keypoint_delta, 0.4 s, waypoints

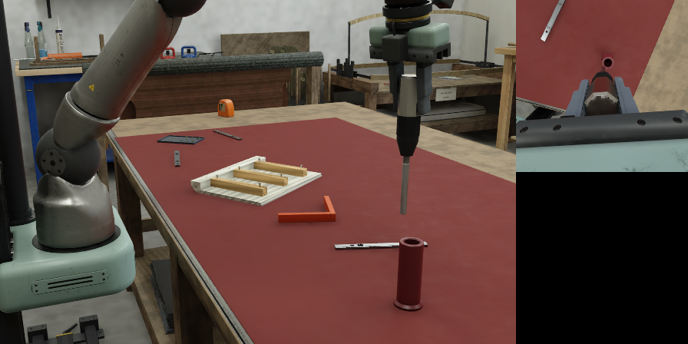R 233 159 920, 12 99 12, 67 0 -74, 33. Base. Camera 496, 0 28 96, 100 2 0

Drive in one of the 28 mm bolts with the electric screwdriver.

R495497503522501476479501522
